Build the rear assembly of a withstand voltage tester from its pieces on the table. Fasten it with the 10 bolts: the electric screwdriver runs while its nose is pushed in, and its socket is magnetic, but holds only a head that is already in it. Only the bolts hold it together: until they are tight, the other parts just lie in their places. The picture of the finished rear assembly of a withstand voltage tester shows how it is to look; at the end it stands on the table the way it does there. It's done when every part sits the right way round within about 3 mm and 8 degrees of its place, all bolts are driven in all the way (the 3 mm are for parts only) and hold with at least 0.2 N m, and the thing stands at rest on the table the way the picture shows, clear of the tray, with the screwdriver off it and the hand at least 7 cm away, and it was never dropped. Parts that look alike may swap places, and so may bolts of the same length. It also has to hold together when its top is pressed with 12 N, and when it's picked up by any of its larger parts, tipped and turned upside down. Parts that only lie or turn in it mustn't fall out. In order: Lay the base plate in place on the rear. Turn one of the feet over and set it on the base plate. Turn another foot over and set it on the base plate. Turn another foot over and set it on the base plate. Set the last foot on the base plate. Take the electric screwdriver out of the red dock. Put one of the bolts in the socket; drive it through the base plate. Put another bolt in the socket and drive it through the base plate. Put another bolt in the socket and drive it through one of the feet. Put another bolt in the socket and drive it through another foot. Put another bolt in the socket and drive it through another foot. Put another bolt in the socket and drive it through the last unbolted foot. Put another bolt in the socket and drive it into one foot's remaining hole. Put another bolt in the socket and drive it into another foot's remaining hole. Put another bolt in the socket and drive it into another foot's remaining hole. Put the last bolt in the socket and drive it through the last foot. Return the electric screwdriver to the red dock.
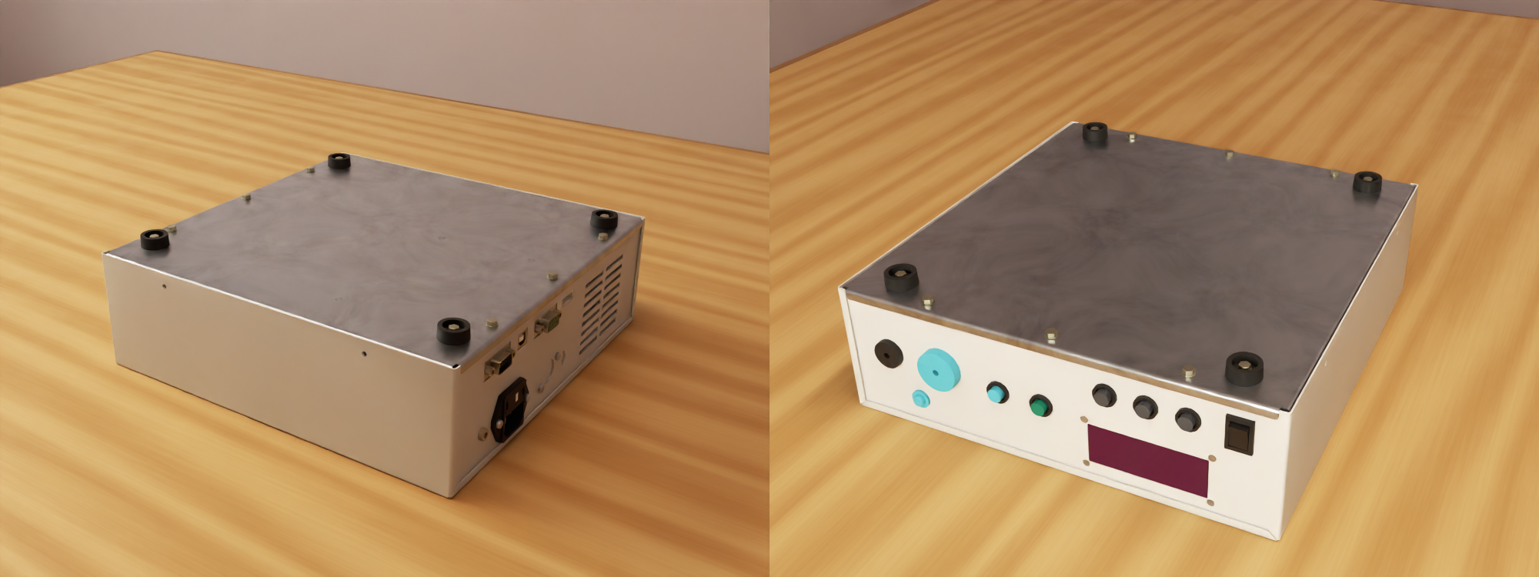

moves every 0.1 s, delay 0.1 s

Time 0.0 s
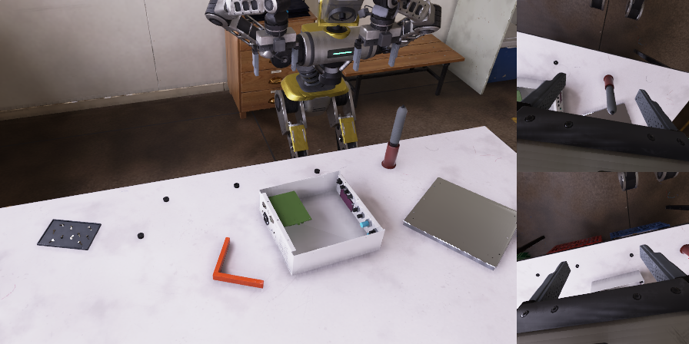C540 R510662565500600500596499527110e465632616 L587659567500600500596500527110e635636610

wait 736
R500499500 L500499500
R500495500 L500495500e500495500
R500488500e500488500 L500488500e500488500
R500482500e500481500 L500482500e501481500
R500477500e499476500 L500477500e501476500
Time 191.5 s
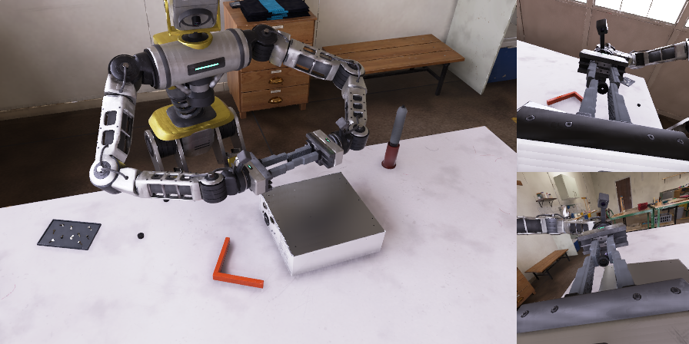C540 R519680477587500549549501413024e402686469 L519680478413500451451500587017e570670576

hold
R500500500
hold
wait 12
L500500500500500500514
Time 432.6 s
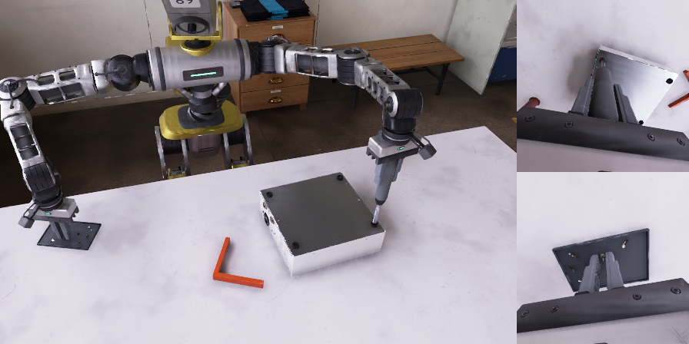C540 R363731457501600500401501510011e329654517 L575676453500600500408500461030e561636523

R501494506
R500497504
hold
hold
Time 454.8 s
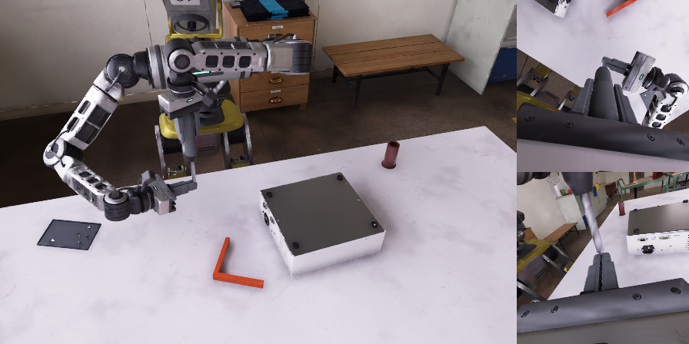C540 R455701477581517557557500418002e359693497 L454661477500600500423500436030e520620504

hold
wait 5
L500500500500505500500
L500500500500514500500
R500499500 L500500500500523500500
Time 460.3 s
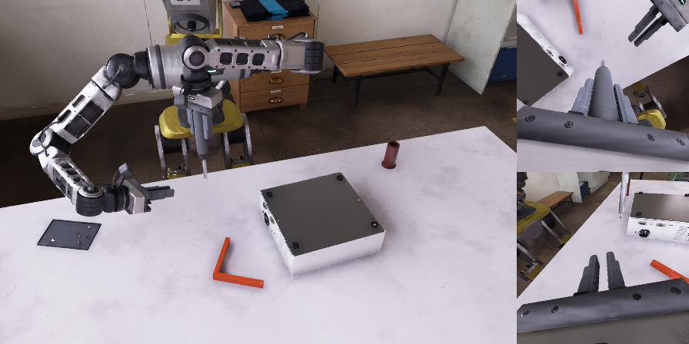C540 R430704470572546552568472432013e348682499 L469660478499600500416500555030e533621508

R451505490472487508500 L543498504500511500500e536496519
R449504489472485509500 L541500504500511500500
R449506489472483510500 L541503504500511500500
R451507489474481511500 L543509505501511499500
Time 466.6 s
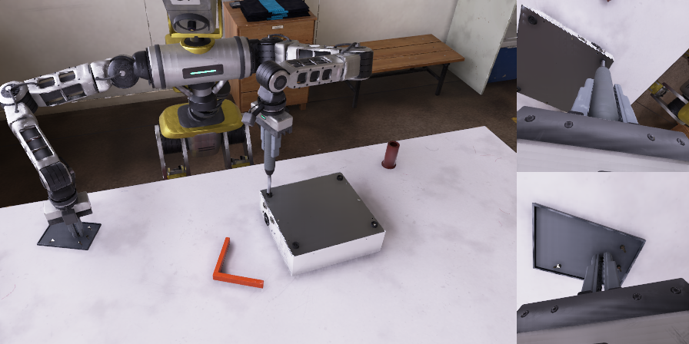C540 R370734460500600500591500541006e330658516 L506676482499600500440500580030e563634525

R493498499
R494502499
R498505500500500500514
R500504500500500500505
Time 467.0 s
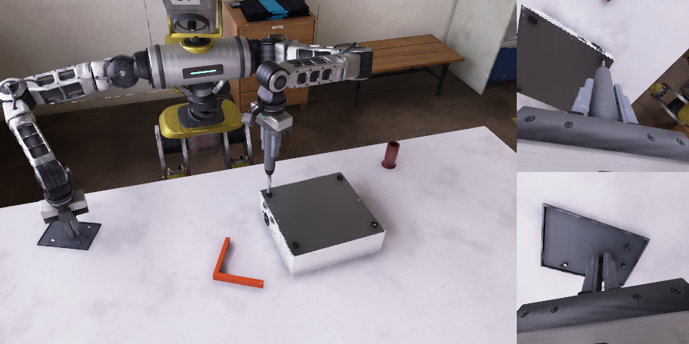C540 R368735460500600500591500542006e330657516 L506676482499600500440500580030e563634525

hold
R500500499
hold
hold
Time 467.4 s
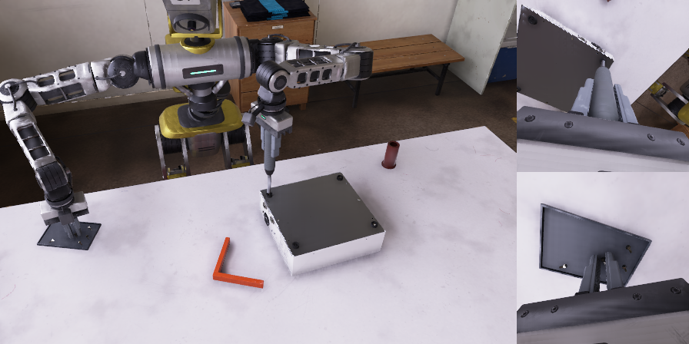C540 R368735460500600500591500542011e330657516 L506676482499600500440500580030e563634525

hold
R500497500
R501493500
R501490497
R502489494
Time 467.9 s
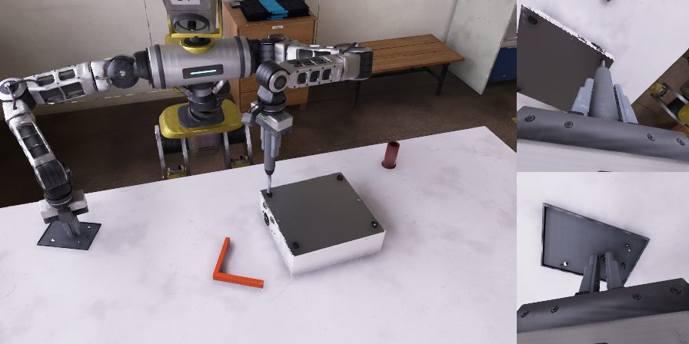C540 R369732459500600500591500542011e330656516 L506676482499600500440500580030e563634525

R503491493
R502494494
R501497497
hold
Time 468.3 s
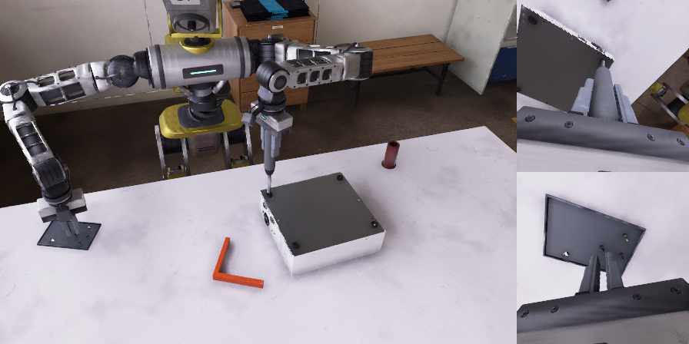C540 R369729457500600500591500542011e331658515 L506676482499600500440500580030e563634525

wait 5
L500501500
L500499500
L500497500
L501497499
R500500500
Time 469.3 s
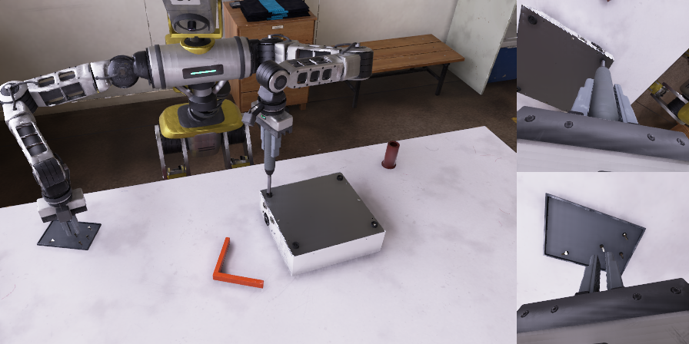C540 R370729457500600500591500542011e331658515 L506676482499600500440500580030e563633525

L500500500
L500501500
L500502500
L500502499
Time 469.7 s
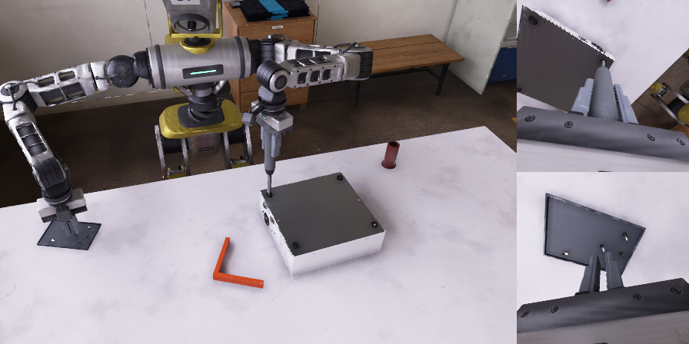C540 R370729457500600500591500542011e331658515 L506676482499600500440500580030e563634525

hold
hold
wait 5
L500499501
L500499503
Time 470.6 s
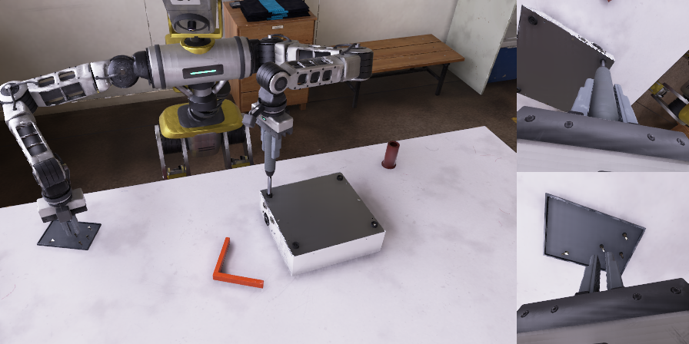C540 R370729457500600500591500542011e331658515 L506677482499600500440500580030e563634525

L500499503
L500500502
L500501501
L500502500
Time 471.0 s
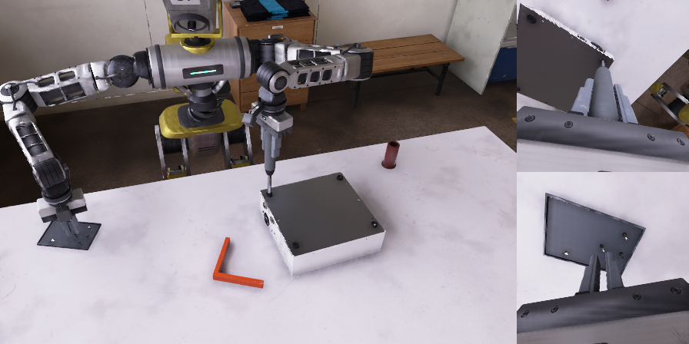C540 R370729457500600500591500542011e331658515 L506678482499600500440500580030e563634525

L499502500
hold
hold
hold
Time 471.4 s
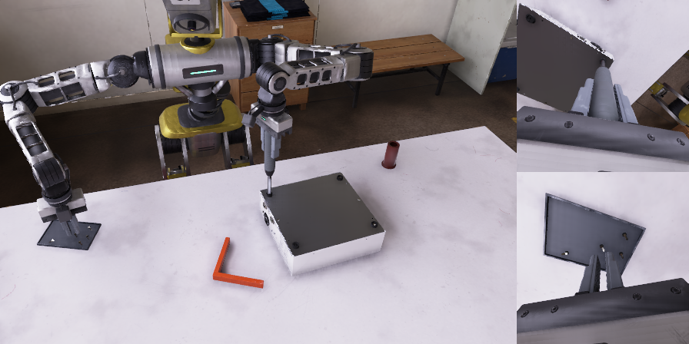C540 R370729457500600500591500542011e331658515 L506678482500600500440500580030e563634525

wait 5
L500501499
hold
L500501499
L499501498
hold
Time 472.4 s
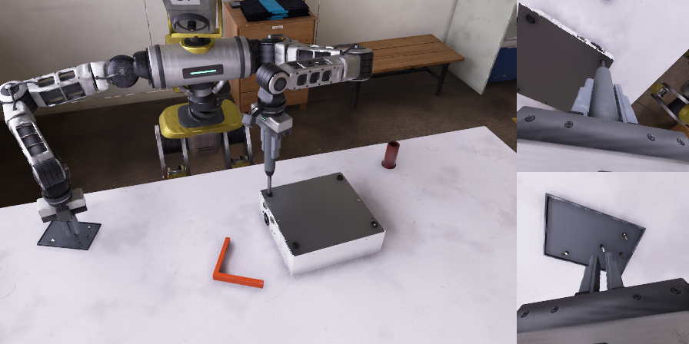C540 R370729457500600500591500542011e331658515 L506678482500600500440500580030e563634524

hold
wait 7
L500502500
L500504501
L500505501
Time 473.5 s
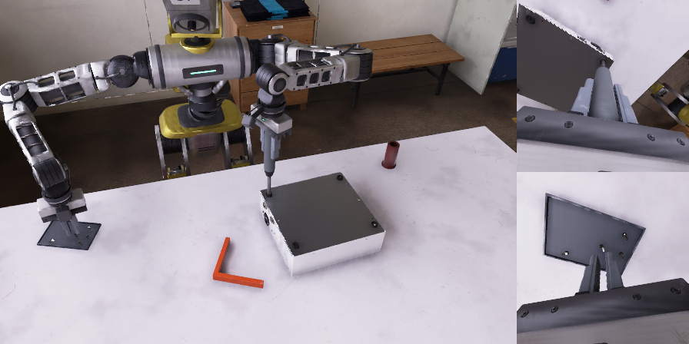C540 R370729457500600500591500542011e331658515 L505678482500600500440500580030e563635525

L500505501
L500505501
L500505500
L501505500
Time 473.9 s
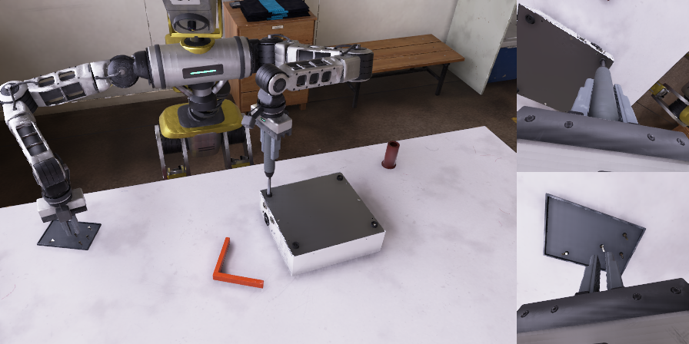C540 R370729457500600500591500542011e331658515 L505679482500600499440501580030e563635525

L500505500
L500505500
L500505500
L500506500
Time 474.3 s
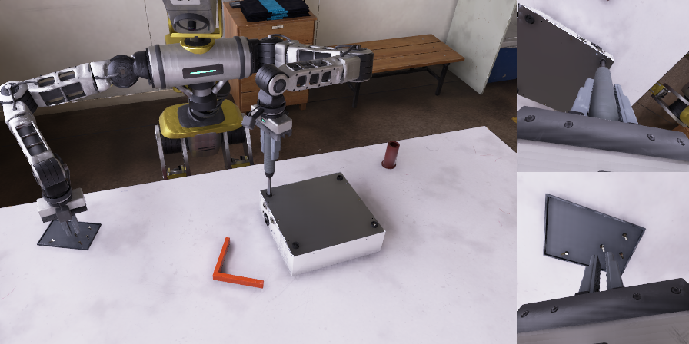C540 R370729457500600500591500542011e331658515 L505679482500600499440500580030e563635525

hold
hold
hold
hold
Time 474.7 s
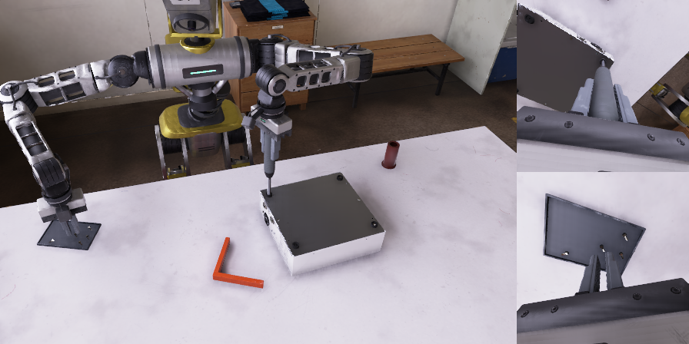C540 R370729457500600500591500542011e331658515 L505679482500600499440500580030e563635525

hold
L500506500
hold
hold
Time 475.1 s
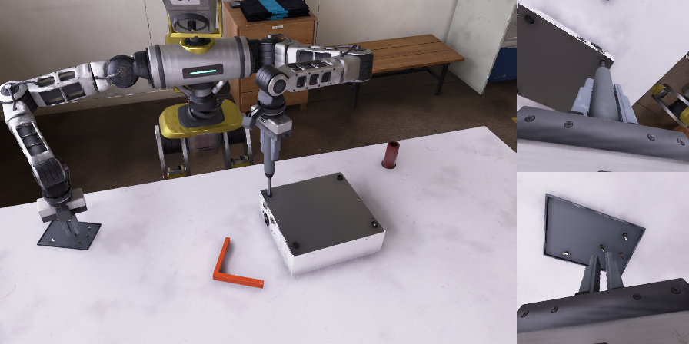C540 R370729457500600500591500542011e331658515 L505679482500600499440500580030e563635525

L500506500
hold
hold
L500506500
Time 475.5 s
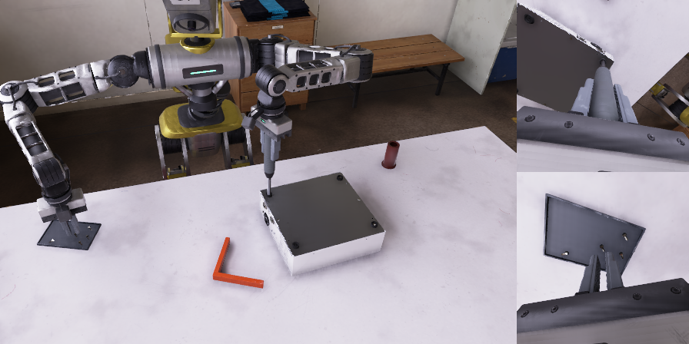C540 R370729457500600500591500542011e331658515 L505679482500600499440500580030e563635525

hold
L500507500
hold
L501506500
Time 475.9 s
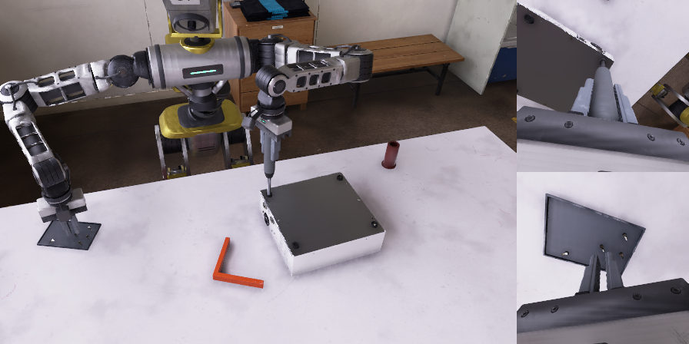C540 R370729457500600500591500542011e331658515 L505680482500600499440500580030e563635525

hold
hold
L500506500
hold
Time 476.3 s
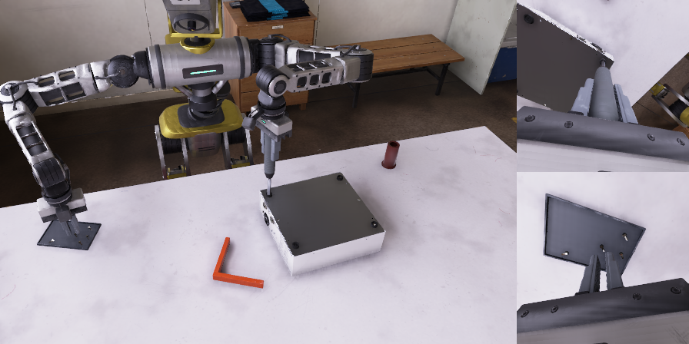C540 R370729457500600500591500542011e331658515 L506680482500600499440500580030e563635525

hold
L500506500
hold
L500507500
